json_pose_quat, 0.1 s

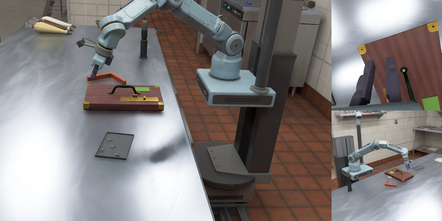R 687 331 123, 37 -4 -93, -11 -99 0, 19. Base. Camera 581 1622 586, -13 -89 -43, -99 11 7
{"arm": {"position": [0.687, 0.331, 0.123], "rotation": [0.010, 0.981, -0.054, 0.188], "gripper": 0.019}, "base": [0.000, 0.000, 0.000]}

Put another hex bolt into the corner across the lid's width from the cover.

{"arm": {"position": [0.679, 0.358, 0.123], "rotation": [-0.002, 0.976, 0.001, 0.219]}}
